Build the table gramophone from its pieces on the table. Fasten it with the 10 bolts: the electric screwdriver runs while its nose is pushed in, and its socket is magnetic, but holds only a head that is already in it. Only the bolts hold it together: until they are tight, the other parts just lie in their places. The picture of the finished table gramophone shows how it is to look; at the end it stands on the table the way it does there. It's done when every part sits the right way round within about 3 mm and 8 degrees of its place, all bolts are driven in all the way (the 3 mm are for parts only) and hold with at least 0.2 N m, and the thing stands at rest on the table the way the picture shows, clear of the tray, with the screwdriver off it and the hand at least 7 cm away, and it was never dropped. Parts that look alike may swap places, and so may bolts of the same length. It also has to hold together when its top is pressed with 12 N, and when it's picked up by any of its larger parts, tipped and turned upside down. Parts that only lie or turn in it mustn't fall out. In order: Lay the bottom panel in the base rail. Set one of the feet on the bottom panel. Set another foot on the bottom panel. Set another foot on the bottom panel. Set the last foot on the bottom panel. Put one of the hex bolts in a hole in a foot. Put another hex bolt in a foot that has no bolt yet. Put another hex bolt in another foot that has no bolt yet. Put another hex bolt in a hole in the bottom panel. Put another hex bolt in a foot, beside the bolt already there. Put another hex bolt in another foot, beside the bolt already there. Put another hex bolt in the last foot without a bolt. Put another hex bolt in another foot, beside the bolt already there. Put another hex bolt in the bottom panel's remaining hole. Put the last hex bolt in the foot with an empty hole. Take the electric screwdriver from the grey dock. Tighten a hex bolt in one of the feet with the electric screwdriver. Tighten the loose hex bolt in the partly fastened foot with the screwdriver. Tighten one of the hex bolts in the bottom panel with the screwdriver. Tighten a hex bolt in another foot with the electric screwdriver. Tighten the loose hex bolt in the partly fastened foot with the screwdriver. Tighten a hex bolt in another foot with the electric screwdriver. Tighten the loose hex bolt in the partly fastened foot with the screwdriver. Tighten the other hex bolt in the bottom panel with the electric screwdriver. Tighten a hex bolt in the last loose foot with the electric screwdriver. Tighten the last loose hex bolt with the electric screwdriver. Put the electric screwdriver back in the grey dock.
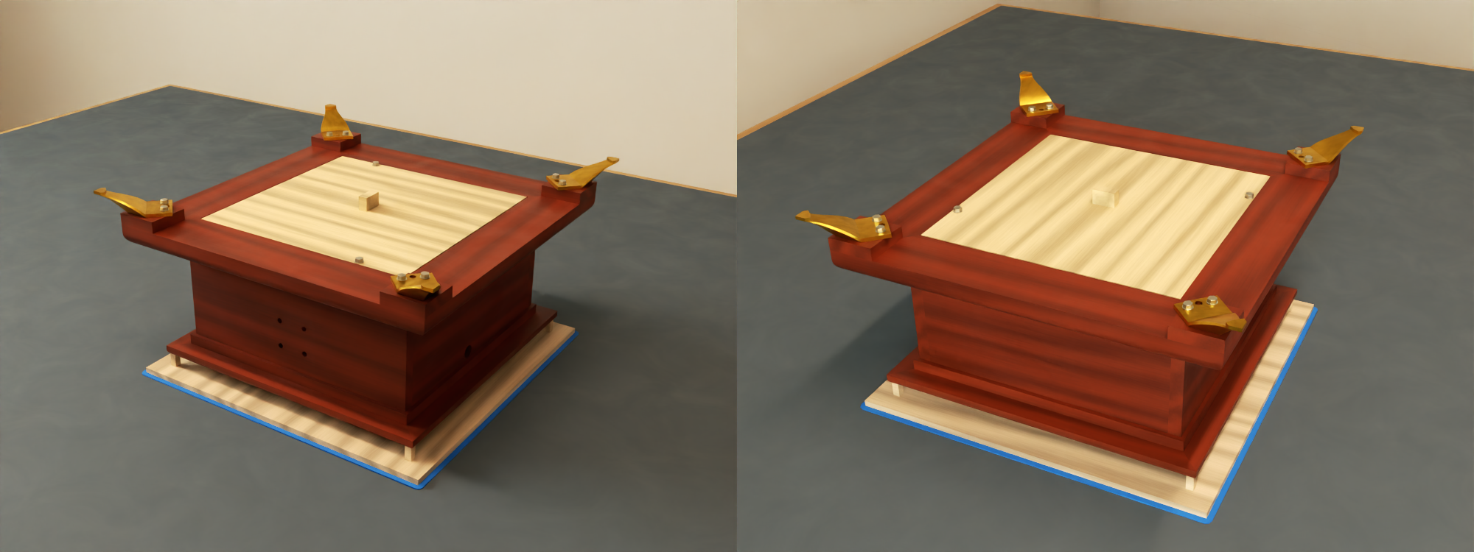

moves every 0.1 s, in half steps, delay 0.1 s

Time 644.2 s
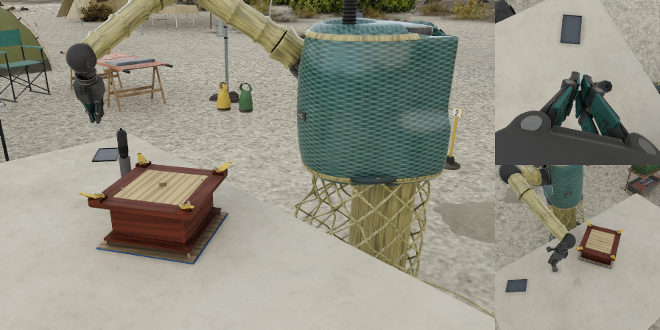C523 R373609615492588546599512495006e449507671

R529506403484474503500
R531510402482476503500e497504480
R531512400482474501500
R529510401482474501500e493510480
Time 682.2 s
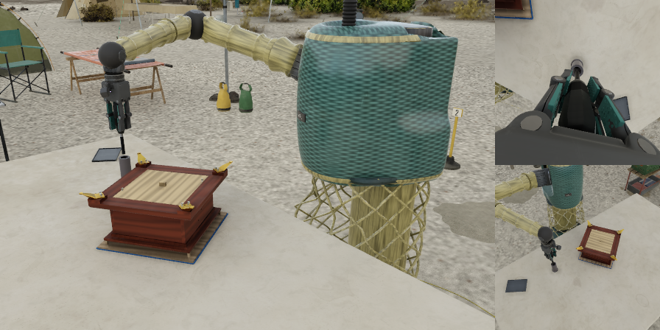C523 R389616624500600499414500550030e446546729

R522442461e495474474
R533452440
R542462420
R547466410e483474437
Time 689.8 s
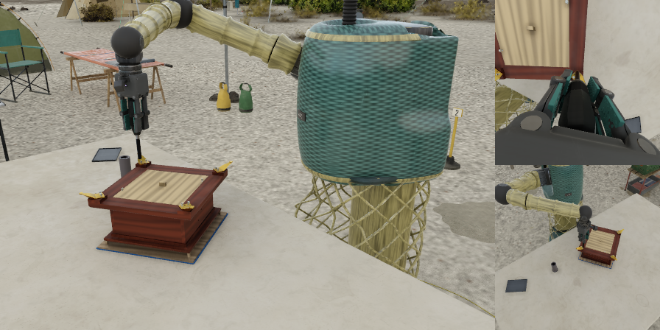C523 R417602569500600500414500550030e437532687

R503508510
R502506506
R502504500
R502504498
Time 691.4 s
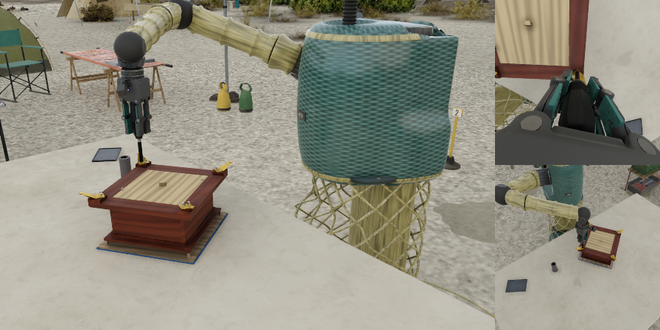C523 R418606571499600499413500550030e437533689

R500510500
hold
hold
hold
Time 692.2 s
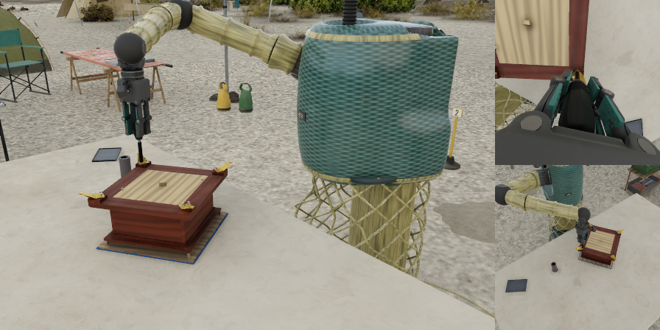C523 R417606571500600499413500550030e437533689

hold
hold
R500510500
hold
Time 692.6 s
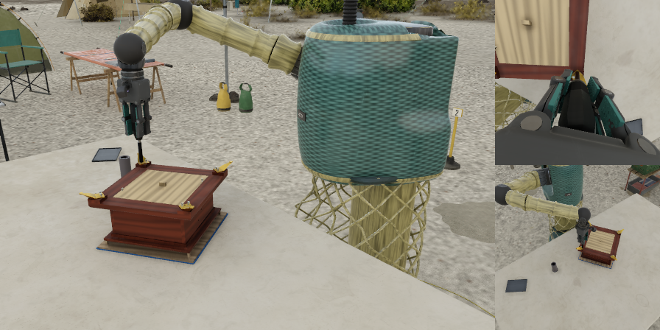C523 R417607571500600499413500550030e436533689

R500510500
hold
hold
hold
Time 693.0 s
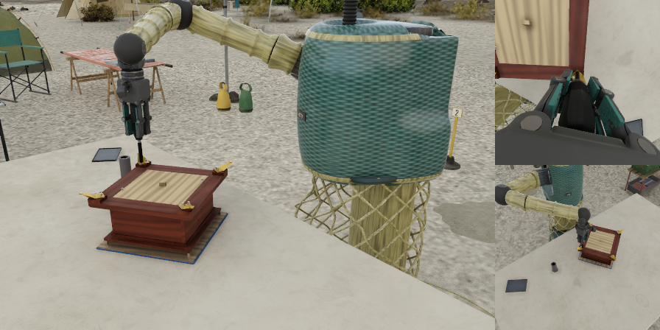C523 R417607571500600499413500550030e436533689

hold
R500510498
hold
hold
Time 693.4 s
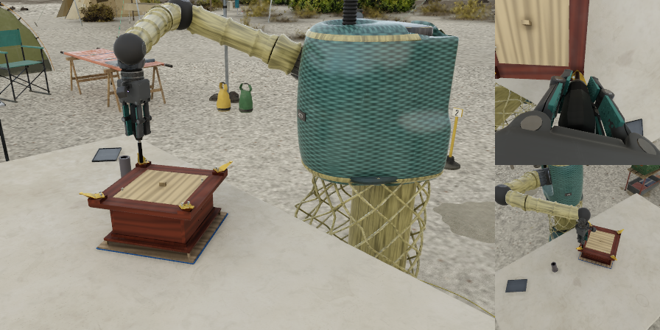C523 R417607571500600499413500550030e436533689

R500510500
hold
hold
hold
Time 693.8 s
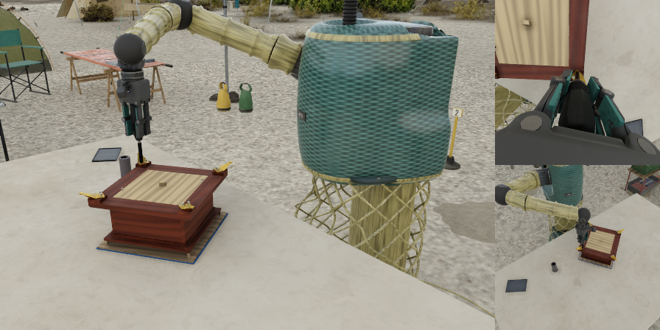C523 R417607571500600499413500550030e436533689

hold
hold
hold
hold
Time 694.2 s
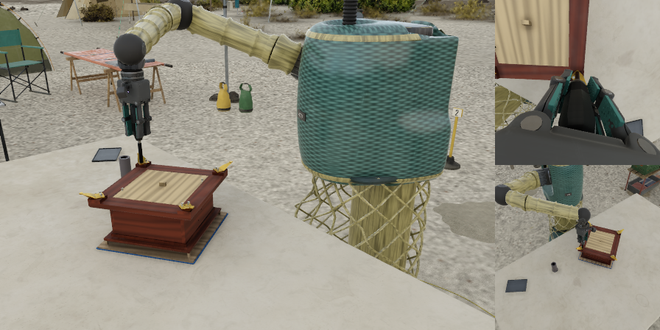C523 R417607571500600499413500550030e436533689

hold
R500510500
hold
hold
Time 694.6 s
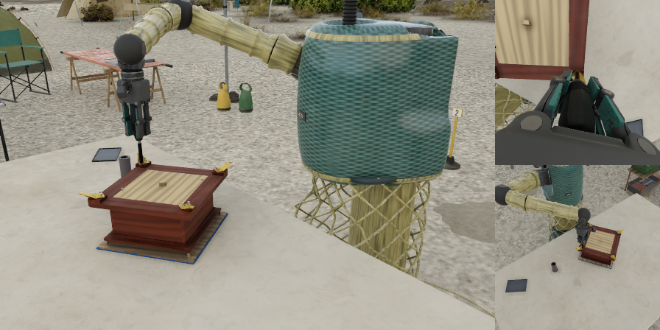C523 R417607571500600499413500550030e436533689

hold
R502508500
hold
R500510498
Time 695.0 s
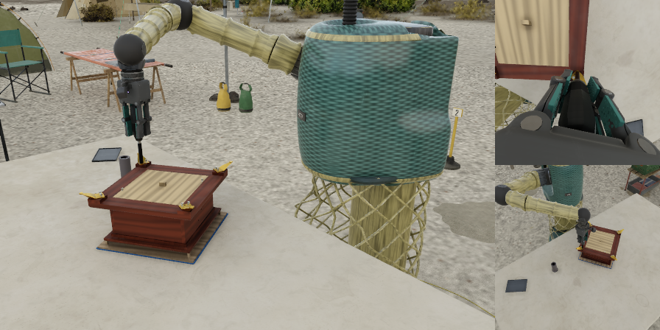C523 R417607571500600499413500550030e436533689

R500510498
hold
R502510500
hold
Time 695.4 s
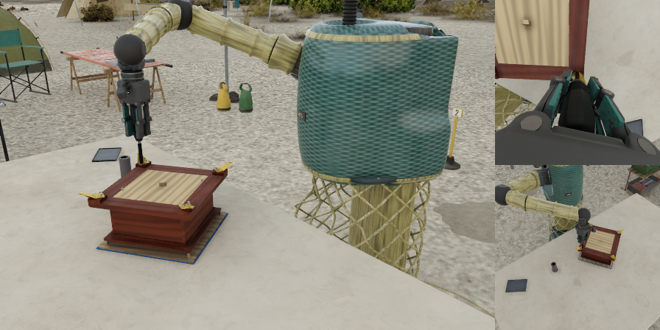C523 R417607571500600499413500549030e436533689

R500510500
hold
hold
hold
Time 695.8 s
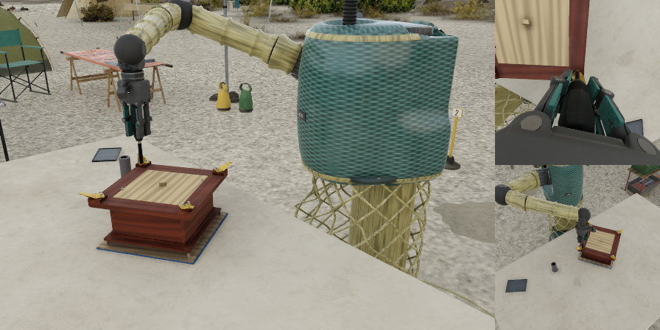C523 R418607571500600499413500550029e436533689

hold
hold
hold
hold
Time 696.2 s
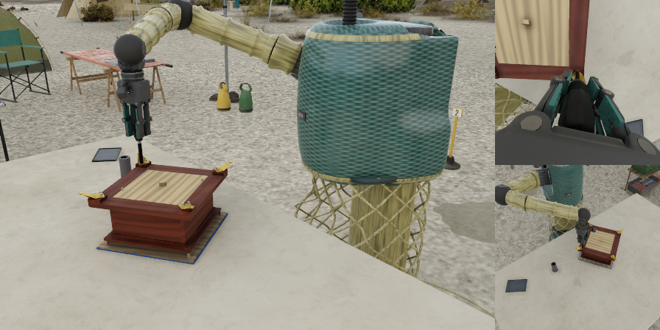C523 R418607571500600499413500550029e436533689

hold
hold
hold
hold
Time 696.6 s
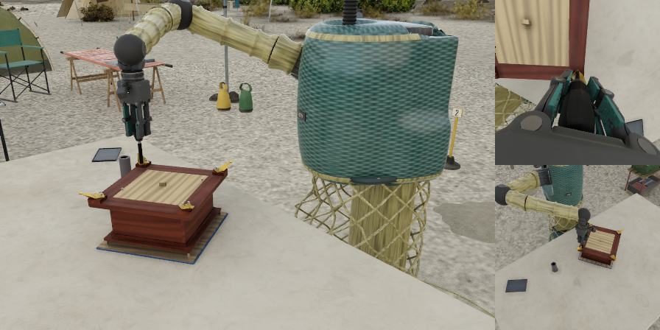C523 R418607571500600499413500550029e436533689

hold
hold
hold
hold
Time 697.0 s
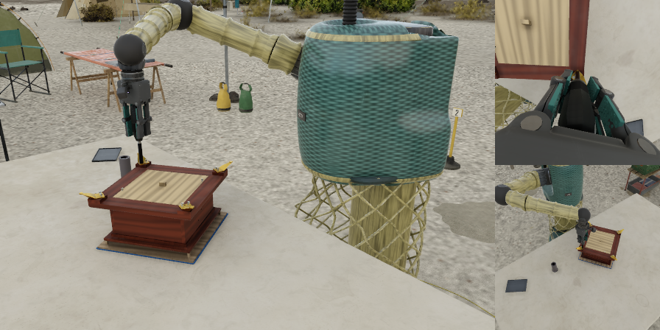C523 R418607571500600499413500550029e436533689

hold
hold
hold
hold
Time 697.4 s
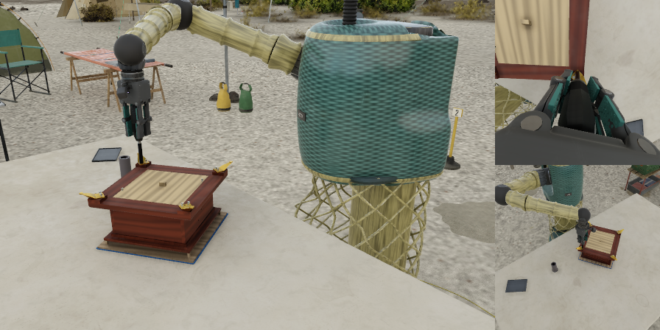C523 R418607571500600499413500550029e436533689

hold
hold
hold
hold
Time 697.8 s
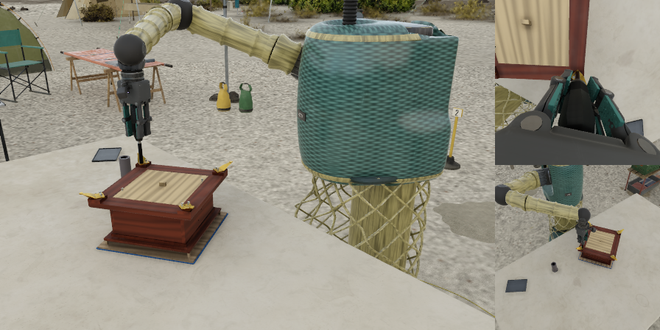C523 R418607571500600499413500550029e436533689

hold
hold
hold
hold
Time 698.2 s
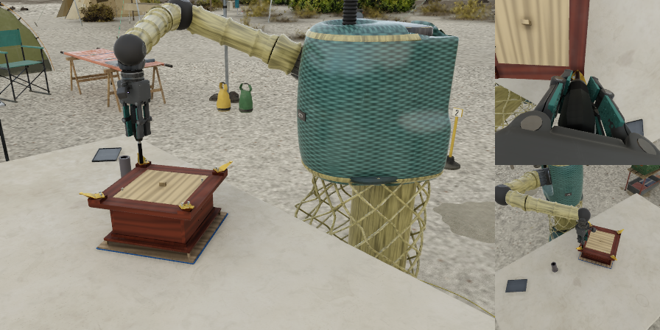C523 R418607571500600499413500550029e436533689

hold
hold
hold
hold
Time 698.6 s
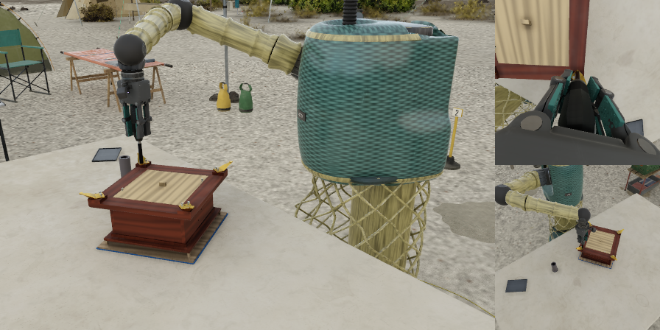C523 R418607571500600499413500550029e436533689

hold
hold
hold
hold
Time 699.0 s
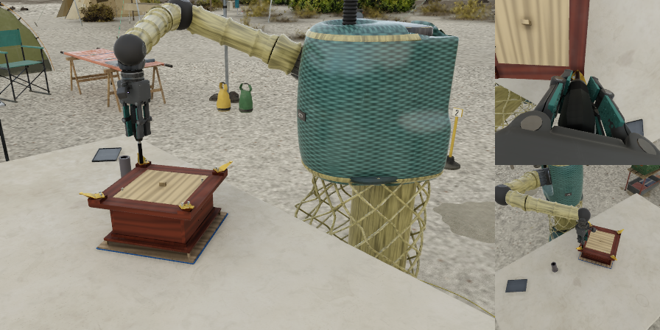C523 R418607571500600499413500550029e436533689

hold
hold
hold
hold
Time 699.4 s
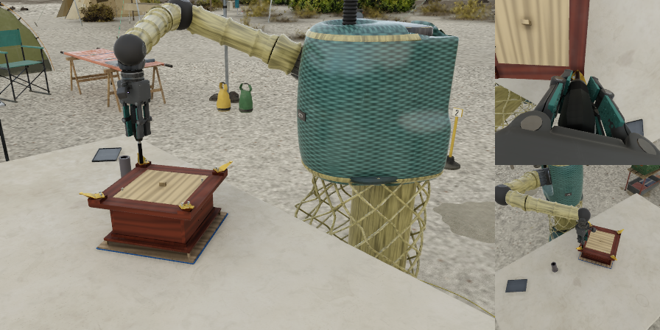C523 R418607571500600499413500550029e436533689

hold
hold
hold
hold
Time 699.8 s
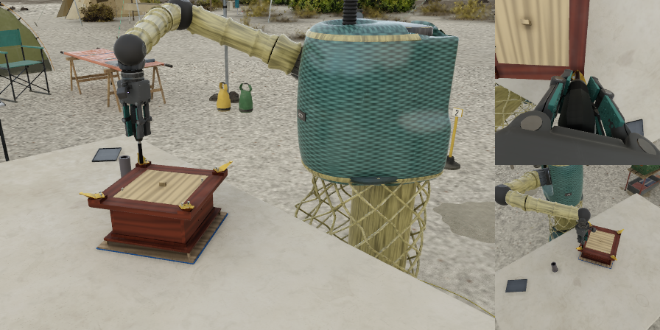C523 R418607571500600499413500550029e436533689

hold
hold
hold
hold
